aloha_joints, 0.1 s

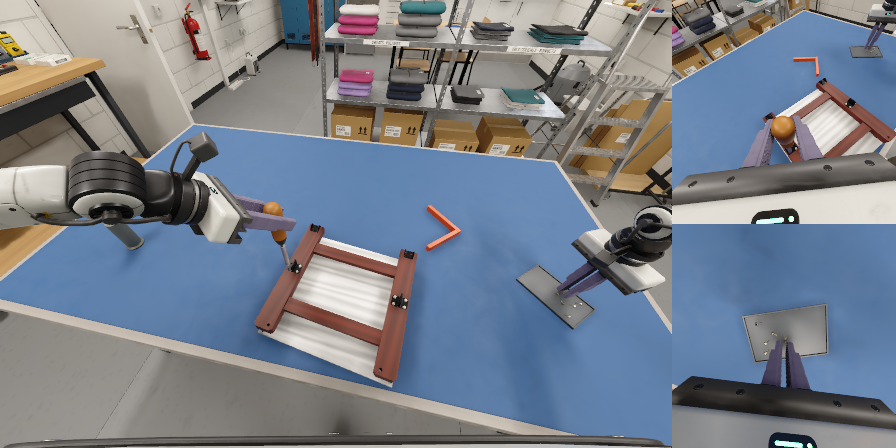R joints 79 73 -108 71 -86 62 -103, 420 -584 25, 1 -5 -100, 98 19 0, 8. L joints 100 62 -107 128 -110 37 -154, 474 105 237, 46 -55 -70, -76 -65 1, 35. Torso joints 383. Base. Camera 148 0 589, 66 0 -75, -1 -100 0
[1.738, 1.080, -1.870, 2.226, -1.926, 0.649, -2.681, 0.27, 1.380, 1.282, -1.884, 1.233, -1.509, 1.074, -1.805, 0.06, 0.383, 0.000, 0.000, 0.000]

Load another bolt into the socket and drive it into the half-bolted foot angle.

[1.709, 1.078, -1.877, 2.222, -1.967, 0.636, -2.666, 0.00, 1.380, 1.284, -1.884, 1.236, -1.509, 1.074, -1.804, 0.07, 0.383, 0.000, 0.000, 0.000]
